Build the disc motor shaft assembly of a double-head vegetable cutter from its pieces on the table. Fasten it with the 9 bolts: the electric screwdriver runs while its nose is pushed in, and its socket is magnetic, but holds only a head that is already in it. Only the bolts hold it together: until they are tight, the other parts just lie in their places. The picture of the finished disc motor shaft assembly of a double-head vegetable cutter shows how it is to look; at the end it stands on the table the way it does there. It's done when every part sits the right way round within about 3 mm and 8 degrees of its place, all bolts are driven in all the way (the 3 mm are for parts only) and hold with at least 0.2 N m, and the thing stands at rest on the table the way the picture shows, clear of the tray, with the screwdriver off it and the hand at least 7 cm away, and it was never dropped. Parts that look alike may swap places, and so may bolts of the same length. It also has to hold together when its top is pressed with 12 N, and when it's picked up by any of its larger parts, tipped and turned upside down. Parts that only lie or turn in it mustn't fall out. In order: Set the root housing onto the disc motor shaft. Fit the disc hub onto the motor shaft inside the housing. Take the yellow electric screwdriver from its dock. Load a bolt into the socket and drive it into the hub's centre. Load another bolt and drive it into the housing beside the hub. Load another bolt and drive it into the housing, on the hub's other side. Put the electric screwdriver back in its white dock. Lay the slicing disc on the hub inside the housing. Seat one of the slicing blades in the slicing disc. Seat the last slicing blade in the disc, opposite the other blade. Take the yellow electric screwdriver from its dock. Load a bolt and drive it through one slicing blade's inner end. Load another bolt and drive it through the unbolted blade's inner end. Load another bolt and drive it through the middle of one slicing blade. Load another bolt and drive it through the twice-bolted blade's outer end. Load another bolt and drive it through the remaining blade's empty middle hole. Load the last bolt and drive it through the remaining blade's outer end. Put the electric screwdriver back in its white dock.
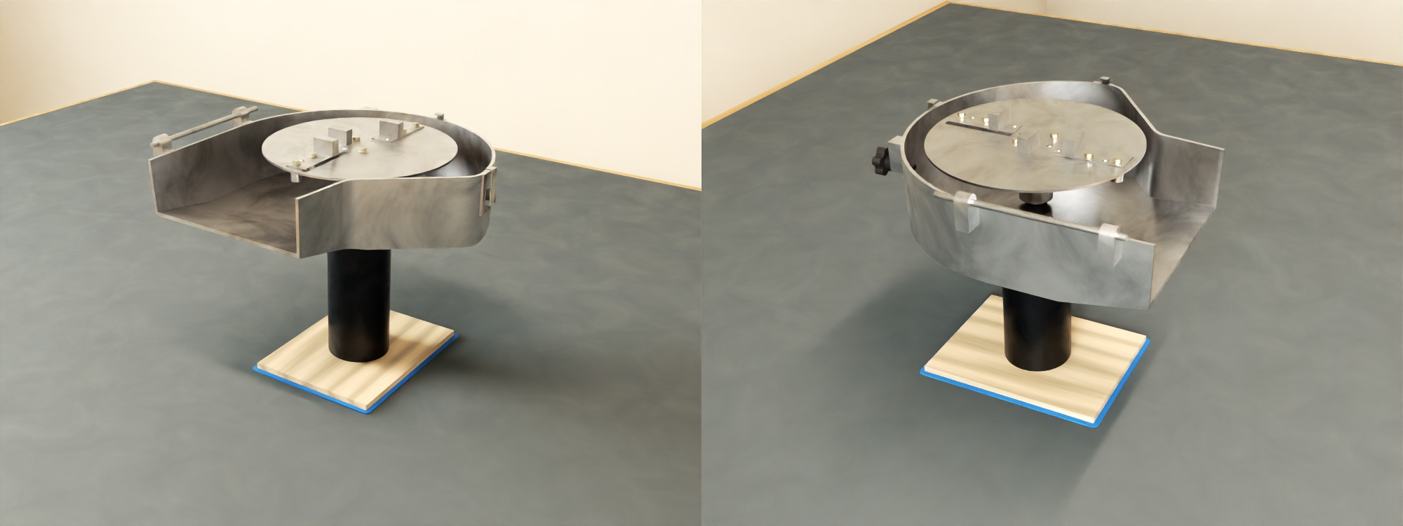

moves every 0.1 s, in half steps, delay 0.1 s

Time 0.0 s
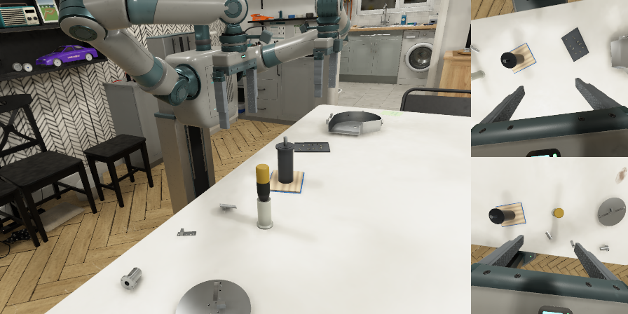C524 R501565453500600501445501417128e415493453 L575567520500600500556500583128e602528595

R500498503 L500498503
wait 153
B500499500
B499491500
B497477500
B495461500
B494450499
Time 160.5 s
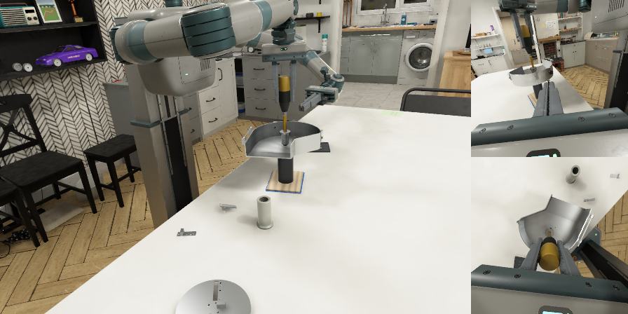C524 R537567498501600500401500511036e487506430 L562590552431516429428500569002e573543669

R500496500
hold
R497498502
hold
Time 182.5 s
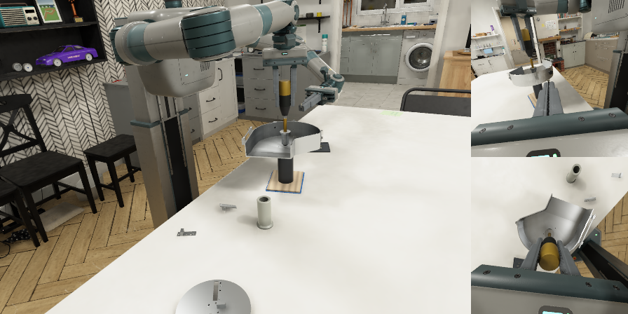C524 R538570498500600500401500511036e487508430 L562590552431516429428500569002e573544669

hold
hold
hold
hold
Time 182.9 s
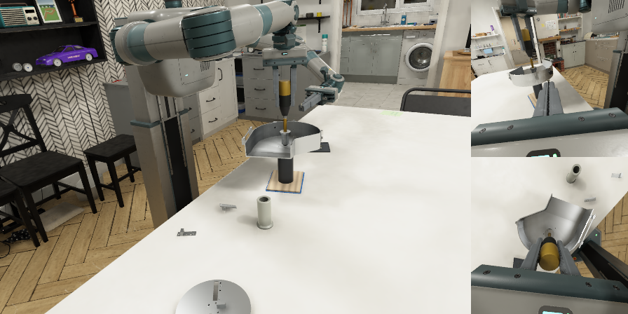C524 R538570498500600500401500511036e487508430 L562590552431516429428500569002e573544669

R497506500
hold
hold
hold
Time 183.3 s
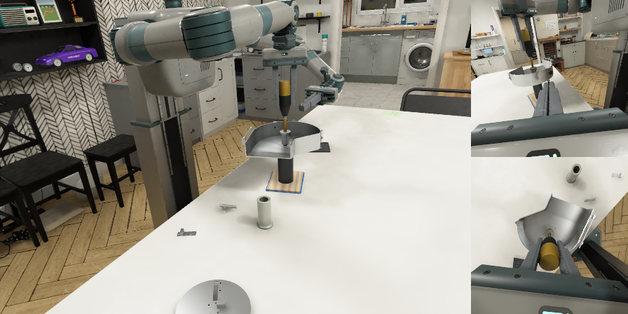C524 R538571498500600500401500511036e487508430 L562590552431516429428500569002e573544669

hold
hold
hold
hold
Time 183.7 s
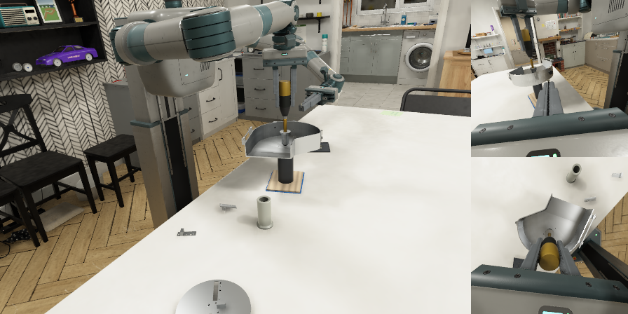C524 R538571498500600500401500511036e487508430 L562590552431516429428500569002e573544669

hold
hold
hold
hold
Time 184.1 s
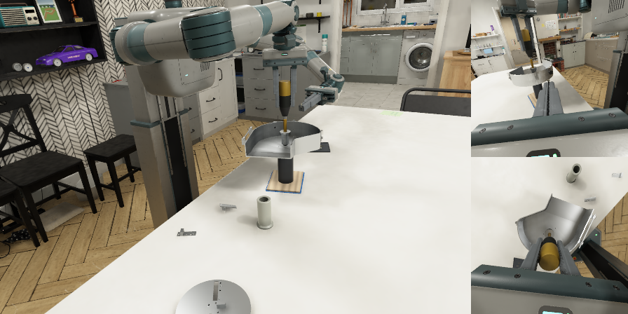C524 R538571498500600500401500511036e487508430 L562590552431516429428500569002e573544669

hold
hold
hold
R496504501502502499500
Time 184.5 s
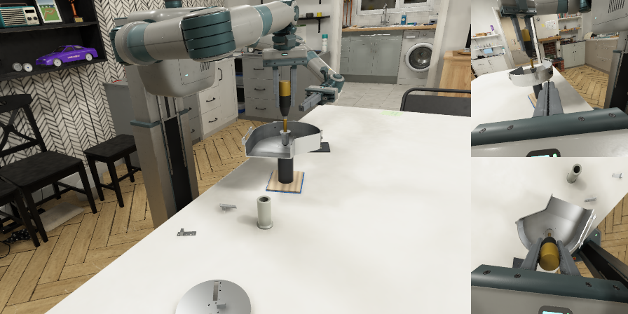C524 R538571498500600500401500511036e487508430 L562590552431516429428500569002e573544669

hold
hold
R498504501
hold
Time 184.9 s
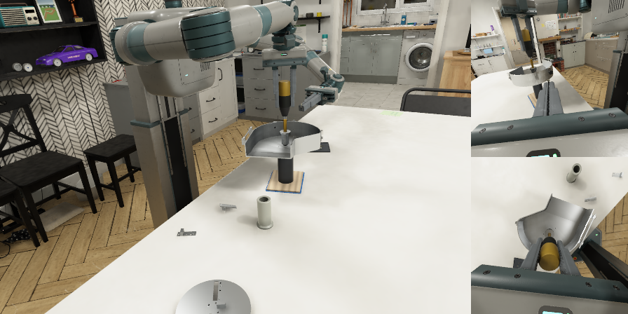C524 R537571498501600500401501511036e487508430 L562590552431516429428500569002e573544669

hold
hold
hold
hold
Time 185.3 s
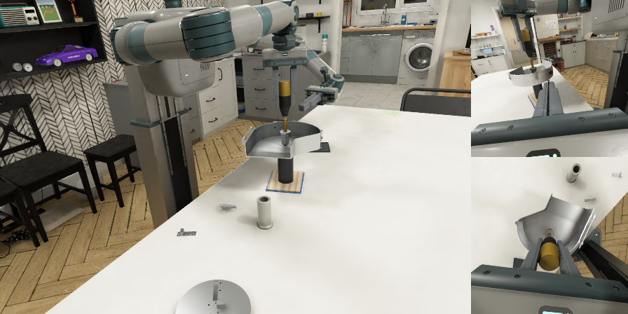C524 R538571498500600500401500511036e487508430 L562590552431516429428500569002e573544669

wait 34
R497502500
R497494500
R497484500
R497474502
R497464502
